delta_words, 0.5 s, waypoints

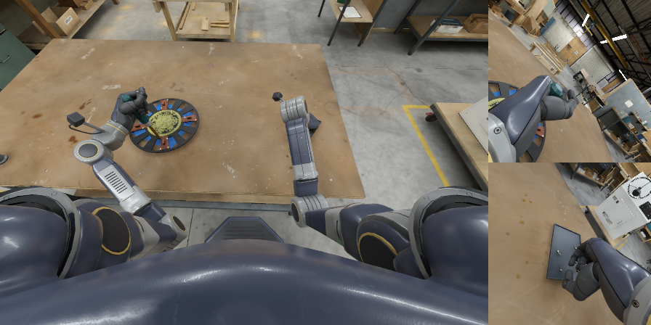R 233 567 425, 0 100 0, 83 0 56, 1, tips 17 35 107, 18 59 108, 7 44 74, -10 40 66, -21 39 60. L -295 376 422, 86 1 51, 51 8 -86, 0, tips 35 -66 101, 20 -40 66, 5 -39 66, -9 -34 62, -22 -32 59. Base. Head 0 64. Camera 1350, 0 90 44, 100 0 0

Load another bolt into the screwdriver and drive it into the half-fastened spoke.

R right 0 close 1t501500499i500500500m500500500r500500500l500500500 L right 1 down 5 away 1 tipaway 0t499499500i501493490m499494490r499490492l500492491 B500500500 E499500
